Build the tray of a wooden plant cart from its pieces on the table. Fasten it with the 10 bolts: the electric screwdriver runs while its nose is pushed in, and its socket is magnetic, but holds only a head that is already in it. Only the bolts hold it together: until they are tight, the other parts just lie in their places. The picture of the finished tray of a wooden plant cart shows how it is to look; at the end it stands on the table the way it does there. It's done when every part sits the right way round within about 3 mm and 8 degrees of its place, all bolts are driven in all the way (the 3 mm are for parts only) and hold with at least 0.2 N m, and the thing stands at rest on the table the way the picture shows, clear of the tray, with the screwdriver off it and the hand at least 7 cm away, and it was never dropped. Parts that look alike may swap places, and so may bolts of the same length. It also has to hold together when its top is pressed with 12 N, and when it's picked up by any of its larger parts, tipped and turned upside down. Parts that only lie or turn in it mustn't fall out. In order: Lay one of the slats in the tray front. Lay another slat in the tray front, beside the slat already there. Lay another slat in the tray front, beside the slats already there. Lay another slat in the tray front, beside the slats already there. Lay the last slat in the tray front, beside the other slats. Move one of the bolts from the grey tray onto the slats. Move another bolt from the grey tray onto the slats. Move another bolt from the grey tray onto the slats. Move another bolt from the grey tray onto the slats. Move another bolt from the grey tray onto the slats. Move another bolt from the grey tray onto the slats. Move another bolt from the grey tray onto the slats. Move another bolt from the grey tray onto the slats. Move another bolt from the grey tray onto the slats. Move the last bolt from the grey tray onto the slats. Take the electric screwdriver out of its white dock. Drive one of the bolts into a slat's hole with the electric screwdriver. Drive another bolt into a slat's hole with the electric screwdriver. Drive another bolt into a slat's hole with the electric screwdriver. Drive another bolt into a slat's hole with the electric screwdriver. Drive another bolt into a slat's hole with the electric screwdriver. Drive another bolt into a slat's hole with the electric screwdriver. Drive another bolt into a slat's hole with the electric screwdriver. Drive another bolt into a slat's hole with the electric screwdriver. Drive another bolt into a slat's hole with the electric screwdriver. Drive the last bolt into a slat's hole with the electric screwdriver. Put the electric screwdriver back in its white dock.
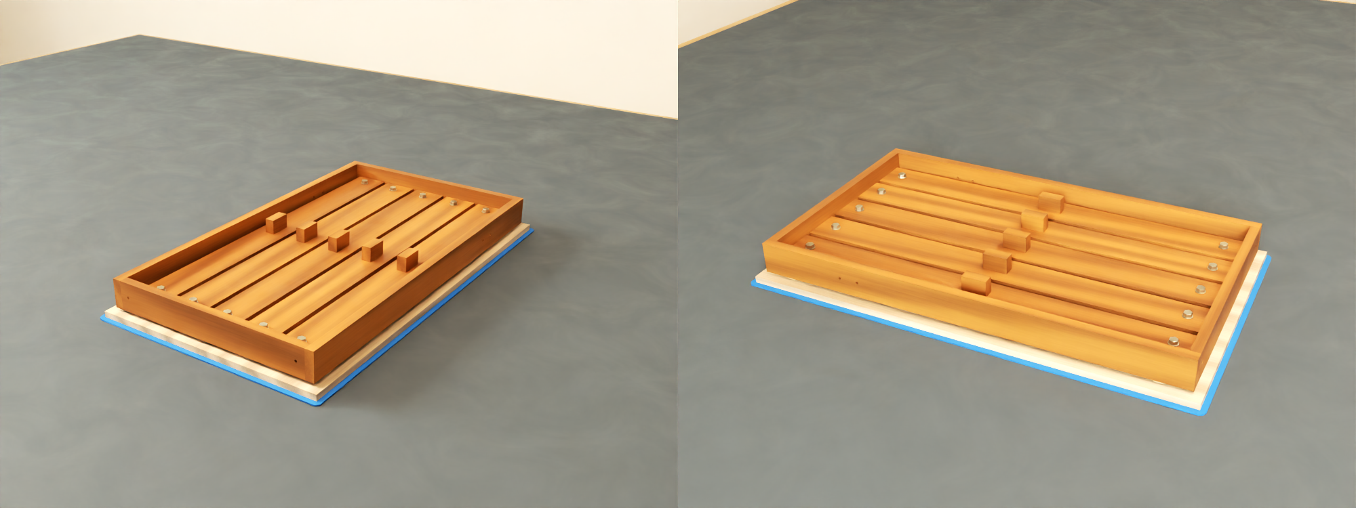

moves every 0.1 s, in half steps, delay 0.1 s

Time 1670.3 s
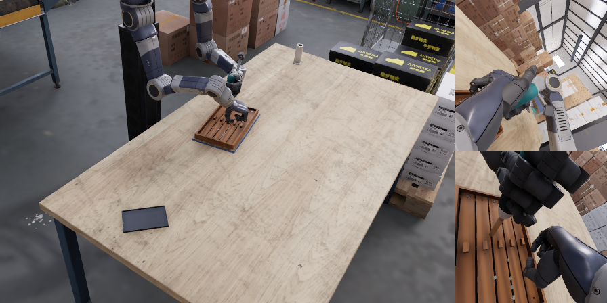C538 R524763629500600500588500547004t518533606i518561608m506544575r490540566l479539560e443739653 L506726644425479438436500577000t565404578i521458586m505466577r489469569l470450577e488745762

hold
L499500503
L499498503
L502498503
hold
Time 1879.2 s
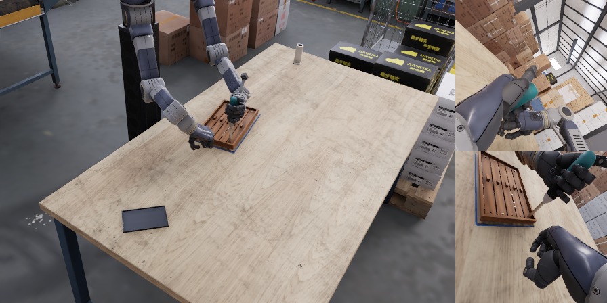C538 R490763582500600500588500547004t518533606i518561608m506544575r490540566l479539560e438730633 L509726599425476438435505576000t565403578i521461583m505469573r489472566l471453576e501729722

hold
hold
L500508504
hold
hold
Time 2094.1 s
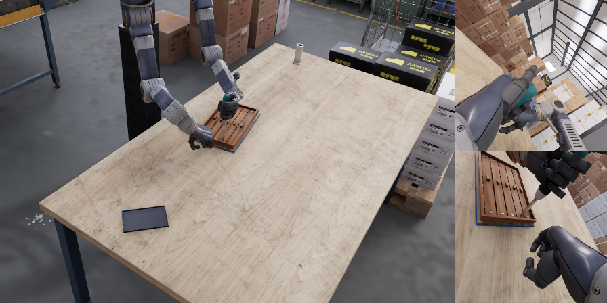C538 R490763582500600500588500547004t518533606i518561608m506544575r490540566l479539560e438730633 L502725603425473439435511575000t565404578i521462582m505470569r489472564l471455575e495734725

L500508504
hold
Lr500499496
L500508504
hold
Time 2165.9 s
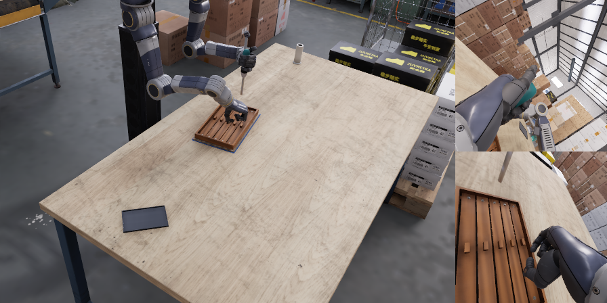C538 R524763630500600500588500547004t518533606i518561608m506544575r490540566l479539560e443739653 L524708670439472426421513560000t566404578i521463581m505471569r489473564l471455574e471745766

L498498501
hold
hold
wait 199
R496490500500502500500 L508494505502496499500
R489478498500506500500 L523490509502492499500
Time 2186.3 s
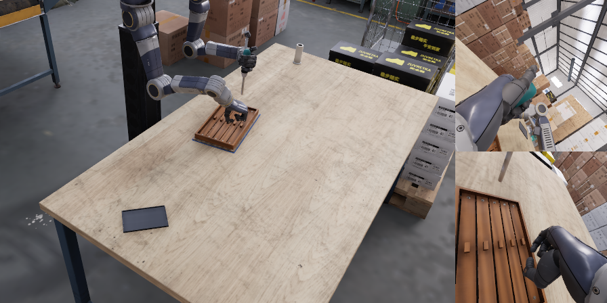C538 R524762629500600500589500546004t518533606i518561608m506544575r490540566l479539560e443739653 L524708670439472426421513560000t566404578i521463581m505471569r489473564l471455574e471745765

R479466490501514497500 L541484517501486497500
R469454484502522496500 L557480523500480500500
R459448481502530496500 L570476532500476500500
R452444476501534497500 L580474540502474499500
R445446473500536496500 L583476545502474499500
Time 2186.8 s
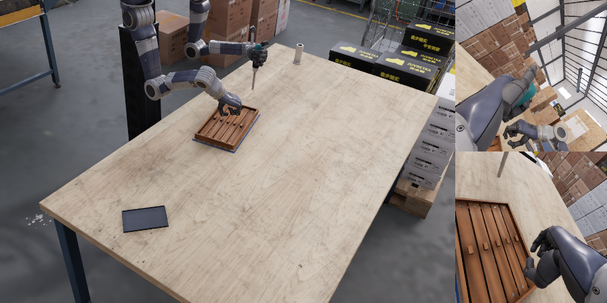C538 R516751625503600501596497528004t518533606i518561608m506544575r490540566l479539560e440740655 L540704676452472417412513546000t566404578i521463581m505471569r489473564l471455574e473745763

R441450471501536494500 L583476549500472500500
R439454470502536496500 L581478553500472500500
R437458471501534497500 L577480555500472500500
R437462469500536496500 L575482559502472499500
R436468467500536496500 L576484563502474499500
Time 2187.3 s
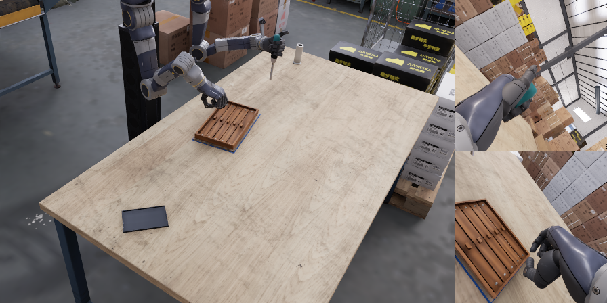C538 R500738617508600499600492494004t518533606i518561608m506544575r490540566l479539560e435742657 L564698690475472407403513522000t566404578i521463581m505471569r489473564l471455574e480745760

R435472468500534496500 L572486566500474500500
R434474466498536497500 L569488568500474500500
R433478465498536497500 L565488570500474500500
R435482465498536497500 L565490573500472500500
R434486466498536497500 L563492574502472499500
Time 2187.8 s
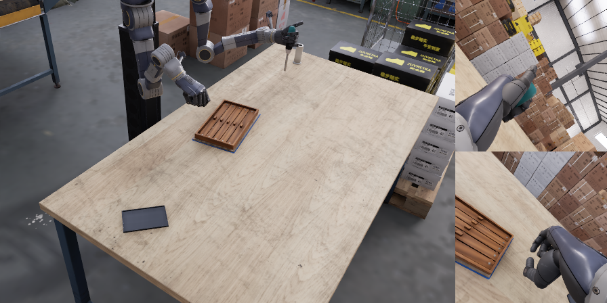C538 R482732607511599495591487461004t518533606i518561608m506544575r490540566l479539560e431743660 L585695708499472404401513498000t566404578i521463581m505471568r489473564l471455574e487745758

R433488465498536497500 L560494576502474499500i500500495
R434492466498536497500 L557492580500474500500
R435496468498536497500 L556492581501474502500
R435498468496536498500 L551496581501474502500
R437500469496536498500 L548498583500474500500e524494508
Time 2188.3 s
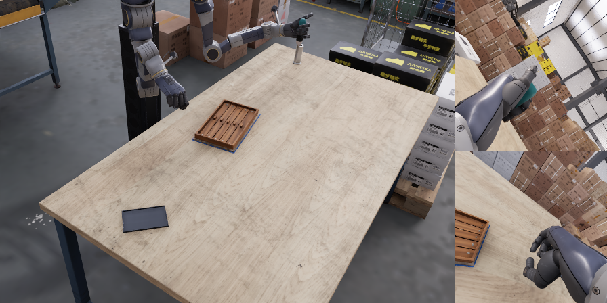C538 R465729598512599489572483433004t518533606i518561608m506544575r490540566l479539560e428744663 L602694730522472407404513473000t566404578i521463581m505471568r489473564l471455574e495743757

R439502467495536496500 L545498585500474500500
R440504469495536496500 L543498586500472500500
R441506471496536498500 L541500588501472502500
R445508473494536499500 L537502588503474501500
R452506476494532499500 L533502590502472499500
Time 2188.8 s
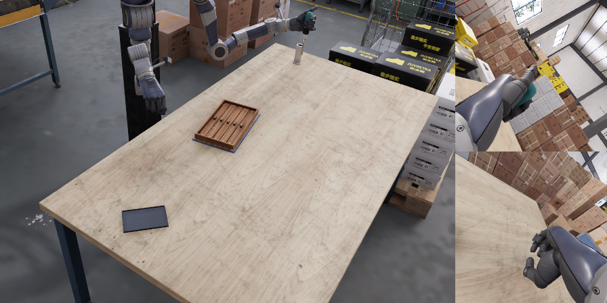C538 R449730589510598481544479413004t518533606i518561608m506544575r490540566l479539560e425745668 L616694754545472415414512450000t566404578i521463581m505471568r489473564l471455574e502741759

R458506479497528499500 L530502592500472500500
R468506483497522499500 L526504593501472502500
R478504488497516499500 L521504593501472502500
R487502494498510501500 L515504595500472500500
L511506595500472500500m500498495
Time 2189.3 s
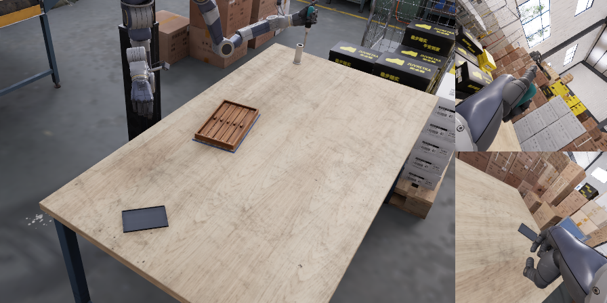C538 R440732584506597477525476406004t518533606i518561608m506544575r490540566l479539560e423745671 L625696780565472429430513430000t566404578i521463581m505471568r489473564l471455574e508739761

L506508588500472500500
L503508576501476502500
L501504561501480502500
L499502543500486500500
L496500524498492501500
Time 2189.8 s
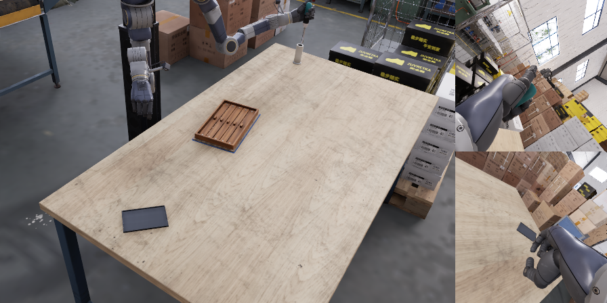C538 R440732584506597476524476406004t518533606i518561608m506544575r490540566l479539560e423745671 L627699802579472445447513416000t566404578i521463581m505471568r489473564l471455574e513737763

L498498508
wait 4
R496500500
hold
hold
L497496499501500502500
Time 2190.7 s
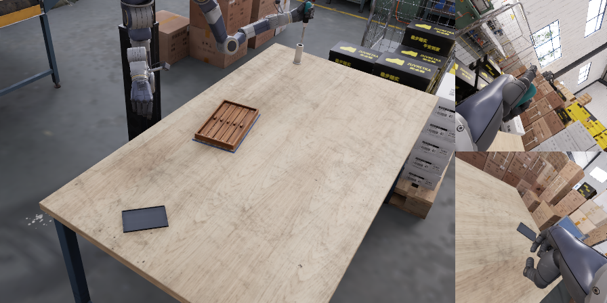C538 R440732584505597476524476406004t518533606i518561608m506544575r490540566l479539560e423745672 L627699804580472447448512415000t566404578i521463581m505471568r489473564l471455574e513736763

hold
hold
hold
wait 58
L494502499
L493512500503500501500
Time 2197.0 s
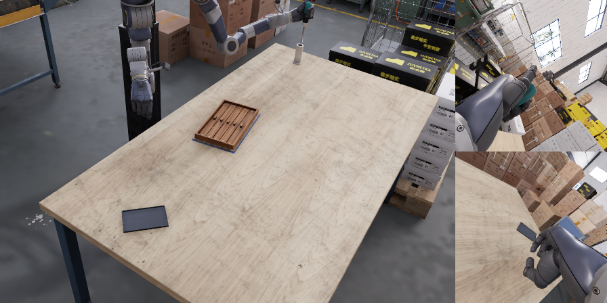C538 R440732584506597476524476406004t518533606i518561608m506544575r490540566l479539560e423745672 L627699804580473447448512415000t566404578i521463581m505471568r489473564l471455574e513736763

L494524499504500500500
L497538499
L497548499
L496554500
L496558500
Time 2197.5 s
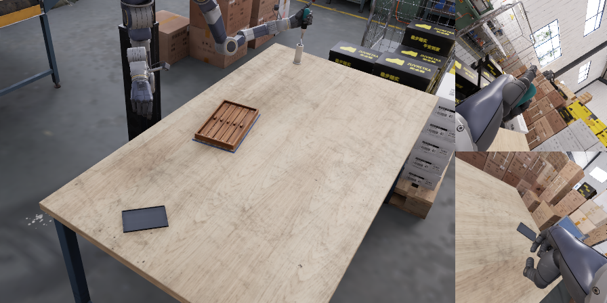C538 R440732584506597476524476406004t518533606i518561608m506544575r490540566l479539560e423745672 L627709804580473447448513415000t566404578i521463581m505471568r489473564l471455574e512737762

L497558499
L499548498
L499536498
L497526499
R497500499 L497518499
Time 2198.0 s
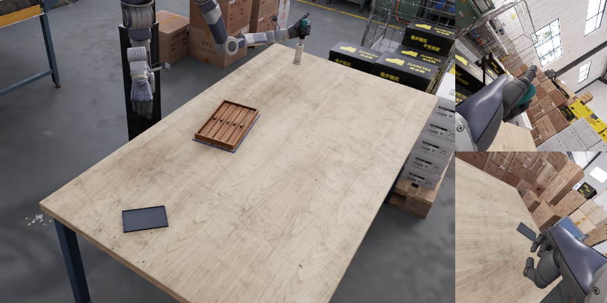C538 R440732584506597476524476406004t518533606i518561608m506544575r490540566l479539560e423745672 L627723804580473447448513415000t566404578i521463581m505471568r489473564l471455574e513737761

L498512501
L497510499
L497506499
L497502499
hold
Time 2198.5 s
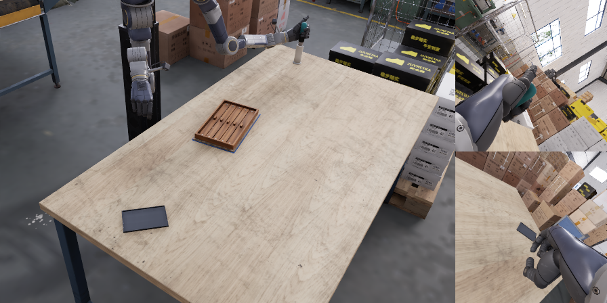C538 R440732584506597476524476406004t518533606i518561608m506544575r490540566l479539560e423745671 L627727804580473447448513415000t566404578i521463581m505471568r489473564l471455574e513736761

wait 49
L497500499
L497502499
L498504501
L498502501
L498502501r500499496
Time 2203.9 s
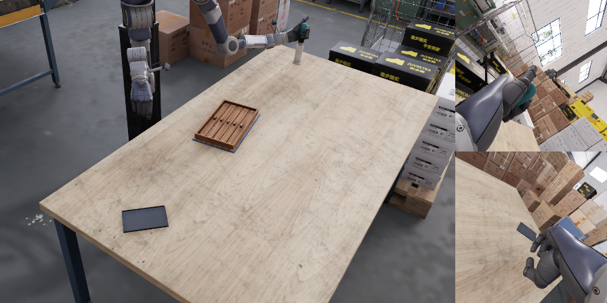C538 R440732584506597476524476406004t518533606i518561608m506544575r490540566l479539560e423745671 L627728804580473447448513415000t566404578i521463581m505471568r489473563l471455574e513736761

L498504501
hold
Li500500495
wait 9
L498502501501500497500r500499497
Li500493505m500493511r500494512l500497504
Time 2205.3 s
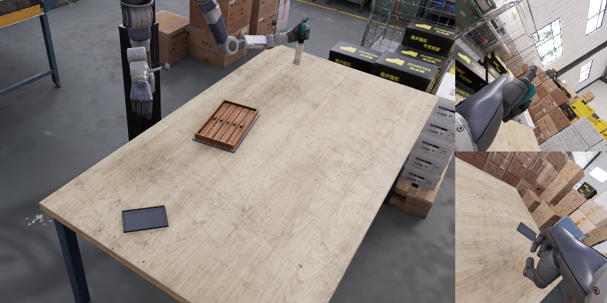C538 R440732584506597476524476406004t518533606i518561608m506544575r490540566l479539560e423745671 L627728804581474447449513415000t566404578i521463580m505471568r489473563l471455574e513736761

Li501475519m500474533r499476532l499488512
Li502463522m499452540r498453539l498481515
Li502463516m500454530r497456529l497481512
Li501476507m500467512r498473512l498488505
Lr499489503l499493502
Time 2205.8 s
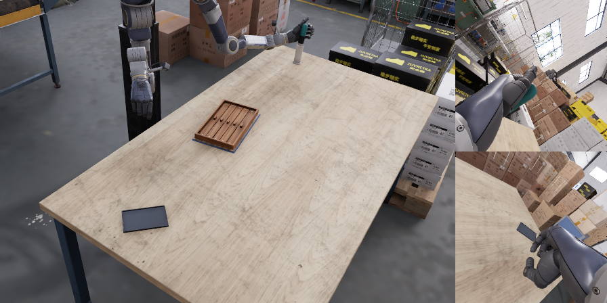C538 R440732584506597476524476406004t518533606i518561608m506544575r490540566l479539560e423745671 L627729804581473447449513415000t565405580i523425604m505425610r487429604l469436590e514736761

Li500497500r500495501
hold
Li500501500
hold
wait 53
L496496505
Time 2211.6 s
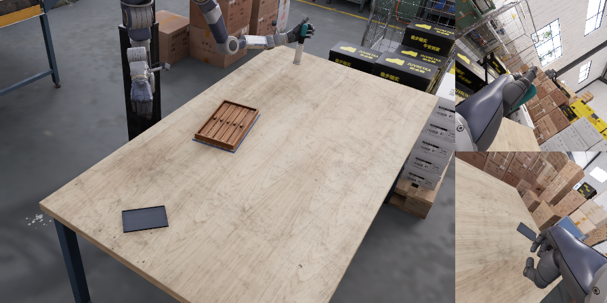C538 R440732584506597476524476406004t518533606i518561608m506544575r490540566l479539560e423745671 L627729804580473447449514415000t565405580i523420605m505416611r487422606l468431591e514736761

L491496513
L487496525
L485498540e501500523
L484498550
L483498558
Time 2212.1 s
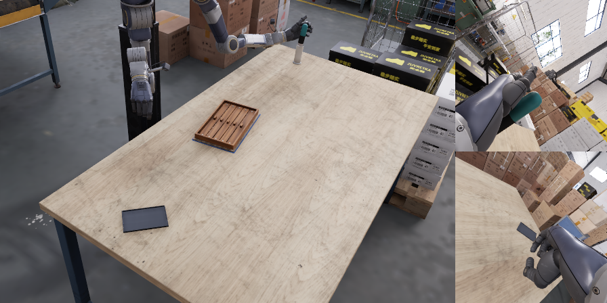C538 R440732584506597476524476406004t518533606i518561608m506544575r490540566l479539560e423745671 L624728810580473447449514415000t565405580i523420605m505416611r487422606l468431591e514736764

L480498562501502502500
L473498562503502505500
L466494547507504512500
L456490523516506521500
L448486504522508527500
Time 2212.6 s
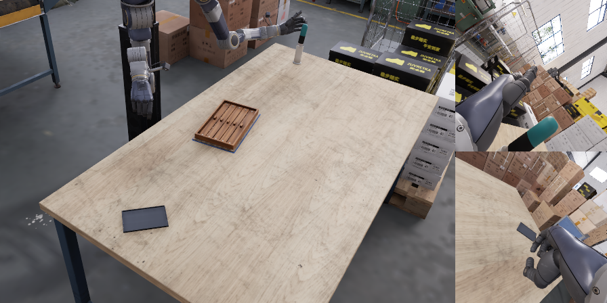C538 R440732584506597476524476406004t518533606i518561608m506544575r490540566l479539560e423745671 L618728825580481444445514417000t565405580i523420605m505416611r487422606l468431591e514735773

L446484494524510527500
L448484488523512526500
L450486484523512526500
L452488483525510524500
L452490481527510523500
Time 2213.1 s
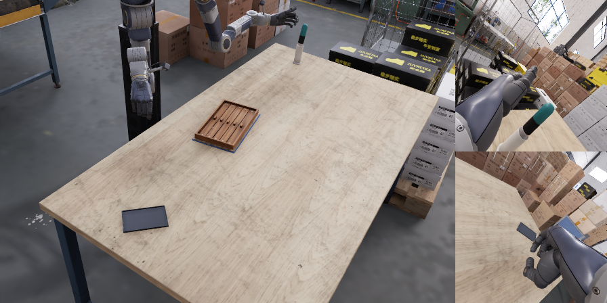C538 R440732584506597476524476406004t518533606i518561608m506544575r490540566l479539560e423745671 L604726822576515436434516426000t565405580i523420605m505416611r487422606l468431591e504739774

L452490476527512523500
L452492473528512522500
L454492472528512522500
L456494468528512522500
L460494466529512520500
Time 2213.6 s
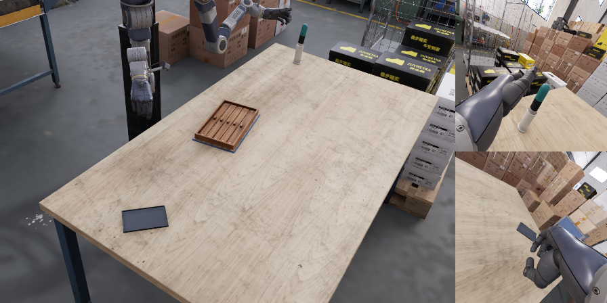C538 R440732584506597476524476406004t518533606i518561608m506544575r490540566l479539560e423745671 L591726815562547438424518438000t565405580i523420605m505416611r487422606l468431591e499741774

L460494464530512517500
L461496461531512516500
L463498457532512517500
L465498456532510517500
L467502455533510515500
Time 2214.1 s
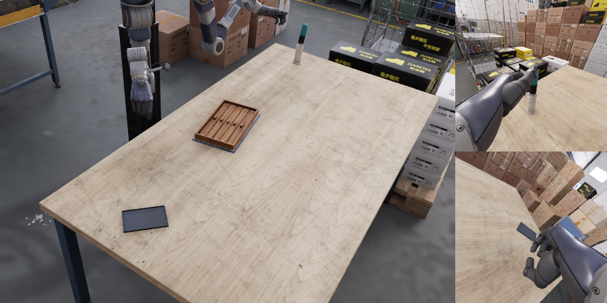C538 R440732584506597476524476406004t518533606i518561608m506544575r490540566l479539560e423745671 L580726805546573450415521452000t565405580i523420605m505416611r487422606l468431591e496742773

L470504453532512513500
L473504451532512513500
L476504451534512512500
L478506450534512509500
L481506448534510509500
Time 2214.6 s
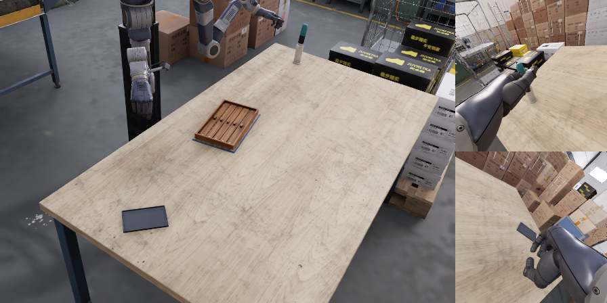C538 R440732584506597476524476406004t518533606i518561608m506544575r490540566l479539560e423745671 L572728793533591473408523467000t565405580i523420605m505416611r487422606l468431591e490744768

L483508447534510509500
L488510451530510507500
L491512456528510506500
L492510465524508504500
L494506475515504502500
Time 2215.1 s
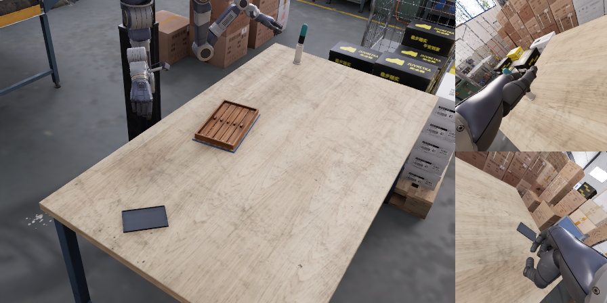C538 R440732584506597476524476406004t518533606i518561608m506544575r490540566l479539560e423745671 L569731780525597498404524483000t565405580i523420605m505416611r487422606l468431591e483745764

L496502486508502502500
L500500496504502500500
hold
L498500501
hold
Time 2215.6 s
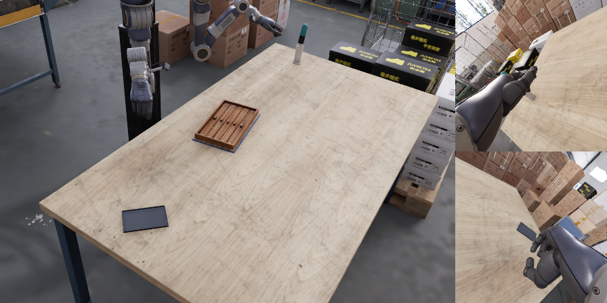C538 R440732584506597476524476406004t518533606i518561608m506544575r490540566l479539560e423745671 L568732778524597504404525486000t565405580i523420605m505416611r487422606l468431591e480745763

hold
hold
hold
hold
hold
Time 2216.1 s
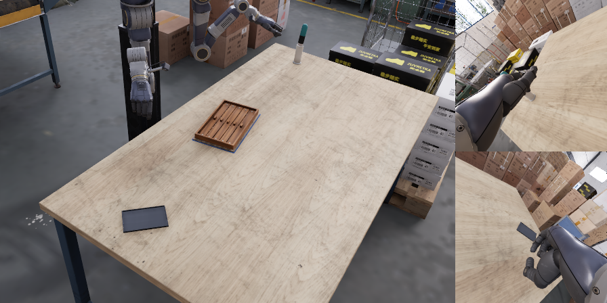C538 R440732584506597476524476406004t518533606i518561608m506544575r490540566l479539560e423745671 L568732778524597504404525486000t565405580i523420605m505416611r487422606l468431591e480745763

L498498501
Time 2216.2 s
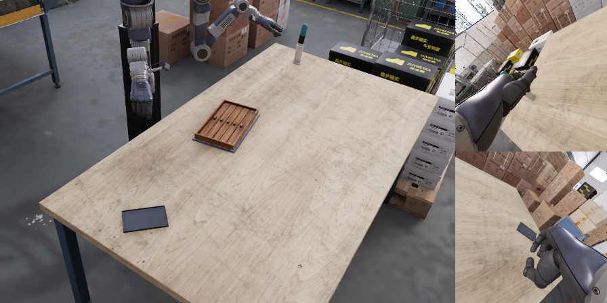C538 R440732584506597476524476406004t518533606i518561608m506544575r490540566l479539560e423745671 L568732778524597504404525486000t565405580i523420605m505416611r487422606l468431591e480745763

done
